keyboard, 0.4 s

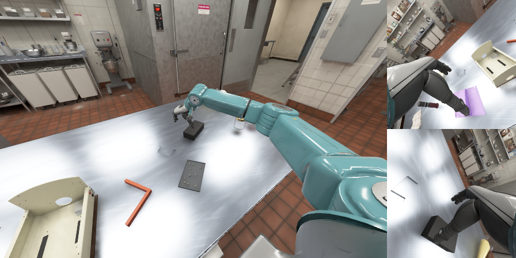R -52 400 570, 12 97 20, -84 0 54, 96, tips 15 -11 123, 21 104 125, 4 104 125. L -497 161 -116, 0 100 0, 55 0 -84, 96, tips 15 12 123, 21 -106 124, 4 -106 125. Base. Head -33 38. Camera 538, 0 61 79, 100 0 0

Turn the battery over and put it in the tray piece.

R> d32 f37 w47 i2 q3 l2
